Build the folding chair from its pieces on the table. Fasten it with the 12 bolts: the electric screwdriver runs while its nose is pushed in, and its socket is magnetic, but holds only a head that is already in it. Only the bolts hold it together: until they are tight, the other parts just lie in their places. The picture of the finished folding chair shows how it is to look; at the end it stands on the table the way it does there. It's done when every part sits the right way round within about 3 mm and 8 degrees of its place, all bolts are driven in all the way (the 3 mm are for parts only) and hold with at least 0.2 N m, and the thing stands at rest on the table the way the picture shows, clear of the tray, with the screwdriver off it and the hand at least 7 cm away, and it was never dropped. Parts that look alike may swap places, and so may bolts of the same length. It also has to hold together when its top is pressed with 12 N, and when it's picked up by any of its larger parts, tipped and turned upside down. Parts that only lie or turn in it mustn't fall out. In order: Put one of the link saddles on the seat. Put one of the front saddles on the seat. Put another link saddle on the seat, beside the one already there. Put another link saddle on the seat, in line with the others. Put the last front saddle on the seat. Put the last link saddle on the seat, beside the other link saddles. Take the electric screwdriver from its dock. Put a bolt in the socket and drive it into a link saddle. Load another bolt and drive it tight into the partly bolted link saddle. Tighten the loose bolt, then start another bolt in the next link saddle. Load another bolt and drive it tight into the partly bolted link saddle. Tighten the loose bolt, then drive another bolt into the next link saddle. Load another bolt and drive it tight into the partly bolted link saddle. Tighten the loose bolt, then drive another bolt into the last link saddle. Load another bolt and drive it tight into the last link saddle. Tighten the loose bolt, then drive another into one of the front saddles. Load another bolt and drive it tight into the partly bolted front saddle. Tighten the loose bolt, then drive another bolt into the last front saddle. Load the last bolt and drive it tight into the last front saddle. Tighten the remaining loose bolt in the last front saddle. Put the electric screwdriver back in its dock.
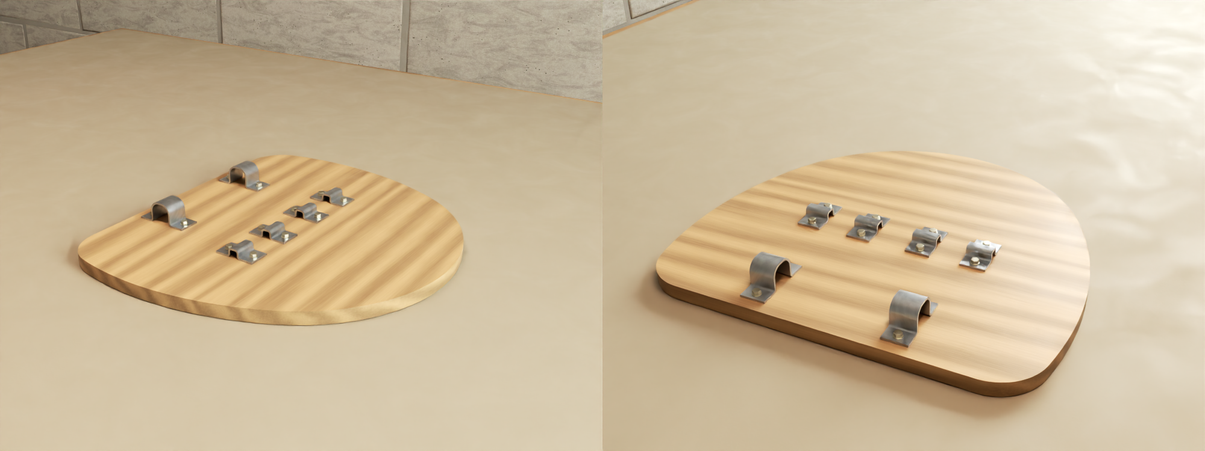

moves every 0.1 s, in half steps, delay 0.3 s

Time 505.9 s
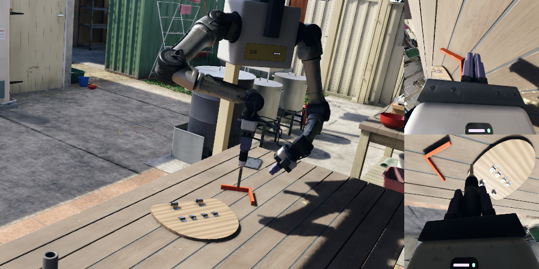C517 R561634656501600501480501402031e484570659 L603680715439579509575561472002e660620780

R581476575500504500500e590524491 L513488450464558518500
R581476575500506500500 L512490451463556519500
R581476575500506500500 L510492454460556520500
R580478574501504498500 L509492459460554520500
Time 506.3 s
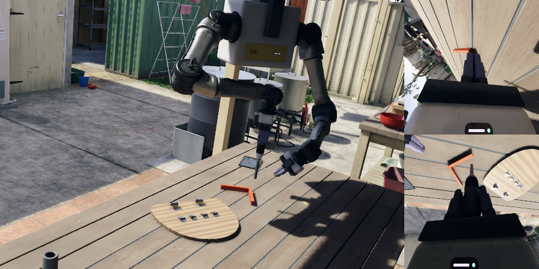C517 R579629671501600501476501403031e501576656 L607677702434574515546555430002e662617766

R578480570501504498500 L509490462461554521500
R574482564500504500500 L510488464460554522500
R563484556500504500500 L507490468460552522500
R544488541e559504512 L506492472462548524500
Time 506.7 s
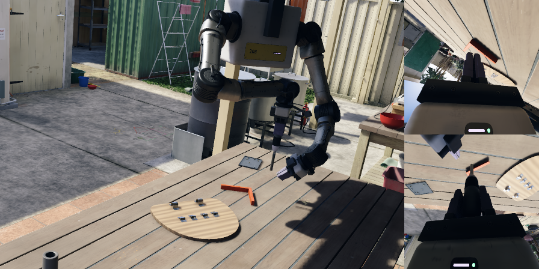C517 R596625687501600501473502404031e522581657 L609676692431569522504535406002e661614754

R523492525500502500500 L502492474467542520500
R508494509 L500492480475530513500
L501494488484518508500
L502498497494508505500
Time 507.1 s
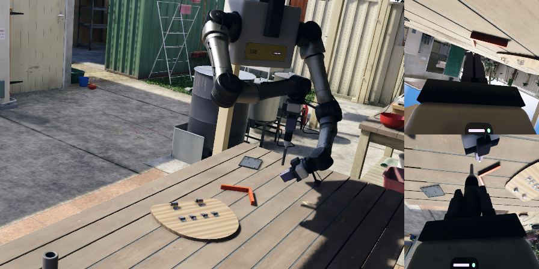C517 R607622696501600501471501404031e536583660 L610674685429564529467506406002e659611746

hold
R500498500 L500500500
hold
hold
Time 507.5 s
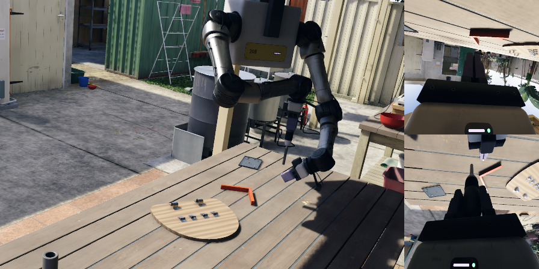C517 R607622696501600501470501405031e536583660 L610673683429563531459498409002e658611744

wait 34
R498500493500498500500
R497500485500492500500
R493502472500486500500
R491504466500484500500
R488508463500482500500
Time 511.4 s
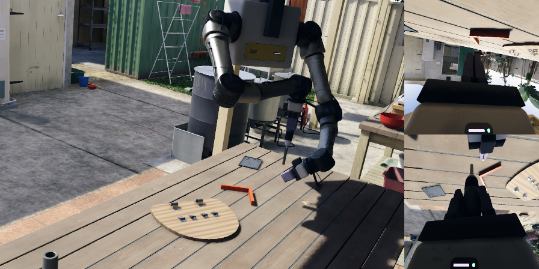C517 R606622696501600501472501404031e535583660 L610673683429563531459498409002e658611744

R490512467500484500500
R494512475500488500500
R498510486
R499506494
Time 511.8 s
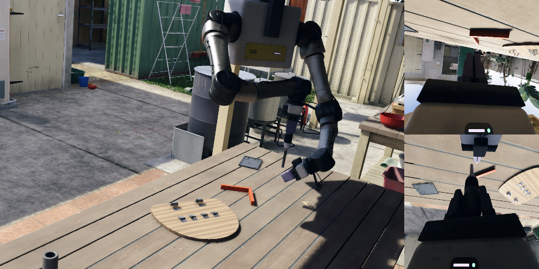C517 R604624688501600501484501401031e530580657 L610673683429563531459498409002e658611744

R501504498
hold
hold
hold
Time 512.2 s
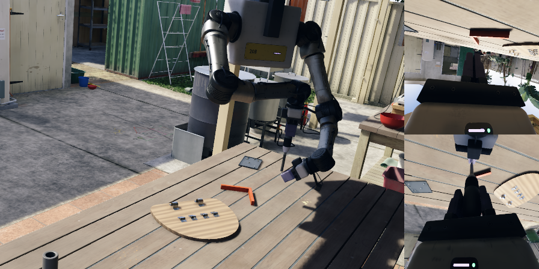C517 R604626686501600501487502401031e529580657 L610673683429563531459498409002e658611744

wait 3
R500500500
hold
R500500500
R501500498
hold
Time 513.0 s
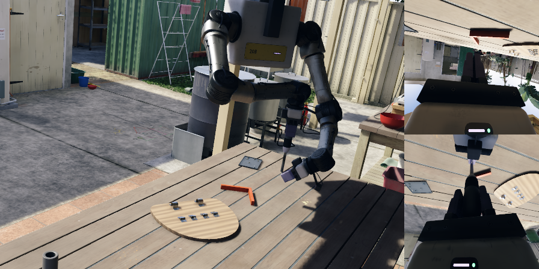C517 R604626686501600501487502401031e529580657 L610673683429563531459498409002e658611744

R500500500
R500500500
hold
hold
R500500500500490500500
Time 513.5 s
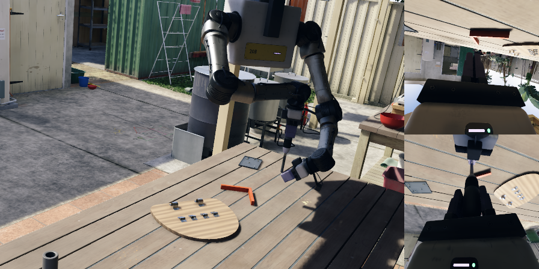C517 R604627686501600501487502401031e529581657 L610673683429563531459498409002e658611744

R500500500500466500500
R500500500500466500500
R501500498499506502500
R501500498499544502500
R501500498500558500500
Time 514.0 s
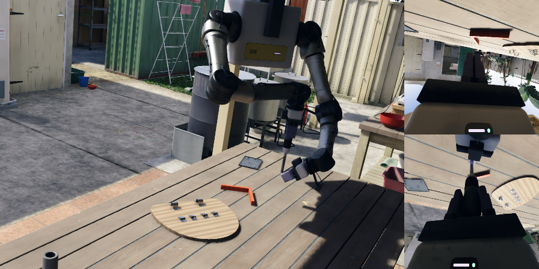C517 R604627685501600502502502400031e530579657 L610673683429563531459498409002e658611744

R500500500500542500500
R500498500500496500500e502492497
R500500500500466500500 L500500500500500500490
R501498498500474500500
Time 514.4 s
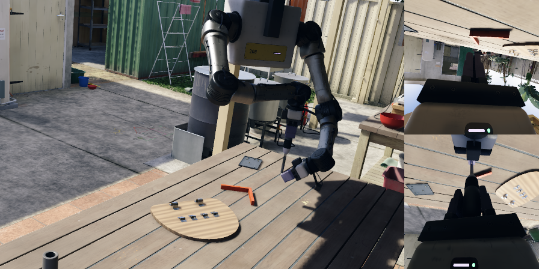C517 R604627686501600501474502403031e529583659 L610673683429563531459498409000e658611744

R500498500500490500500
R500498500498498499500
hold
hold
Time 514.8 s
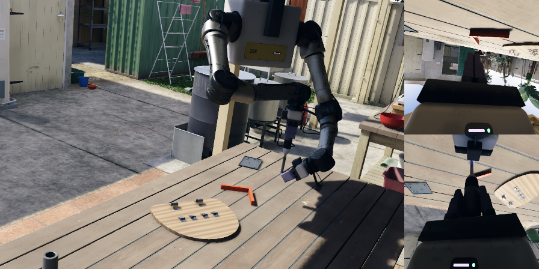C517 R604627685500600502487502401031e530580658 L610673683429563531459498409002e658610744

L500500500500500500504
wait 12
L500500500500500500515
L500500500500500500510
hold
hold
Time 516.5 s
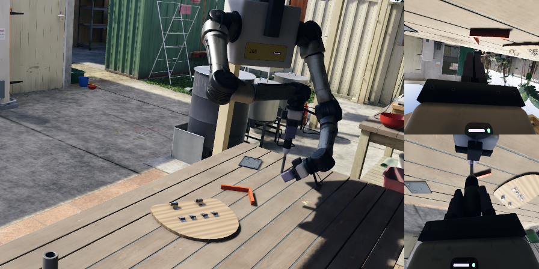C517 R604627686501600502488502401031e530580658 L610673683429563531459498409002e658610744

hold
R500492500 L506502495
R500484500 L516502492
R492478491 L529502489
R477478480 L540506488502498497510
